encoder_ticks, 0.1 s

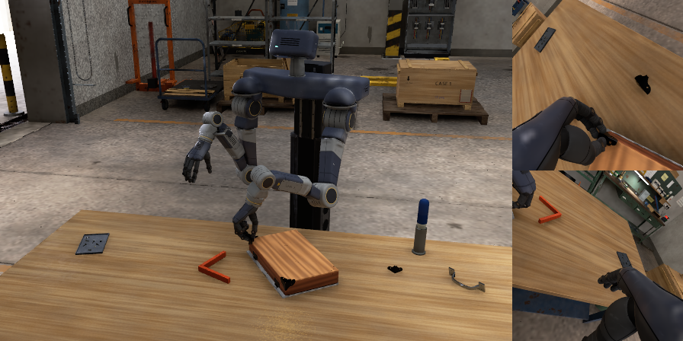R joints 15 5 20 142 21 -113 -22, 321 -283 169, 0 0 -100, 100 0 0, 96, tips 15 -12 123, 21 106 124, 4 106 125, -13 107 122, -28 104 102. L joints 4 37 -25 79 30 -98 -47, 500 71 66, -6 29 -96, -29 91 29, 3, tips 15 -40 123, 24 -58 124, 7 -59 124, -10 -43 56, -22 -42 50. Torso joints 557. Base. Camera 1890 979 946, -79 -50 -35, -53 85 -1
2224,2101,2275,3662,2285,757,1800,96,15,-12,123,21,106,124,4,106,125,-13,107,122,-28,104,102,2091,2467,1765,2950,2389,935,1517,3,15,-40,123,24,-58,124,7,-59,124,-10,-43,56,-22,-42,50,557,0,0,2048

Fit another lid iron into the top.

2223,2101,2274,3662,2284,757,1801,96,15,-12,123,21,106,124,4,106,125,-13,107,122,-28,104,102,2090,2463,1764,2942,2387,944,1514,0,15,-42,122,23,-56,124,7,-57,123,-10,-44,55,-21,-41,51,556,0,0,2048
